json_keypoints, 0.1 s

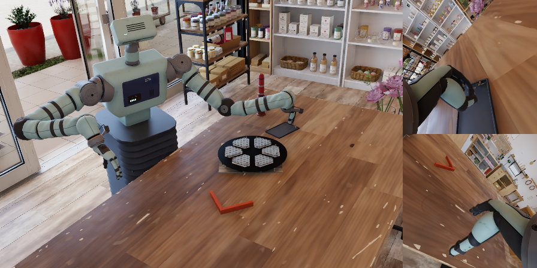R 454 -319 149, 1 0 -100, 98 17 1, 81, tips 13 -11 103, 18 87 105, 3 89 105. L 473 622 27, 1 -2 -100, 51 -86 2, 0, tips 15 -34 90, 16 -45 91, 6 -36 57. Base. Camera 1763 -736 1007, -74 47 -48, 57 82 -7
{"right": {"points": [453.2, -319.4, 268.7, 404.5, -327.9, 148.3, 503.5, -310.3, 149.0], "thumb": [13.0, -10.5, 103.0], "index": [17.6, 87.4, 104.8], "middle": [3.1, 89.1, 105.3]}, "left": {"points": [472.0, 624.8, 147.4, 477.8, 613.7, 27.6, 467.5, 630.9, 27.2], "thumb": [14.6, -34.0, 89.7], "index": [15.8, -45.5, 90.7], "middle": [5.7, -36.5, 57.0]}, "base": [0.0, 0.0, 0.000]}

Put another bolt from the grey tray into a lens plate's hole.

{"right": {"points": [453.3, -319.5, 268.5, 404.6, -327.9, 148.2, 503.7, -310.4, 148.9], "thumb": [13.2, -10.6, 103.0], "index": [17.6, 88.8, 104.0], "middle": [3.1, 89.3, 105.2]}, "left": {"points": [476.0, 628.2, 148.8, 477.2, 613.4, 29.3, 468.0, 631.6, 28.7], "thumb": [14.2, -34.4, 89.6], "index": [15.9, -43.9, 89.8], "middle": [5.7, -36.4, 57.1]}}
